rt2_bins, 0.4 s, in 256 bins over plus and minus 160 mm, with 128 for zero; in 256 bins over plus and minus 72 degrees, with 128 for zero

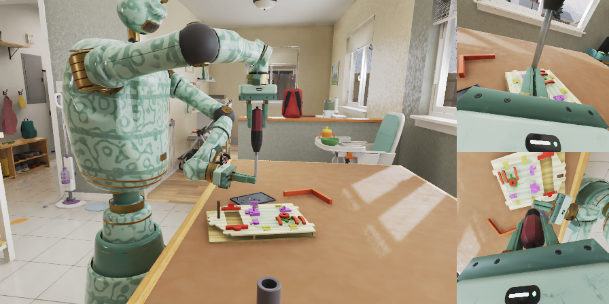R 484 -49 306, 1 -1 -100, -96 -26 0, 34. L 473 -46 122, 98 -17 -8, -17 -99 0, 3. Base. Camera 536 -992 410, -15 97 -20, 99 15 0

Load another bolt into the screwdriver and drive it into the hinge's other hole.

0 128 128 128 128 128 128 198 127 128 128 128 128 128 218 128 128 128
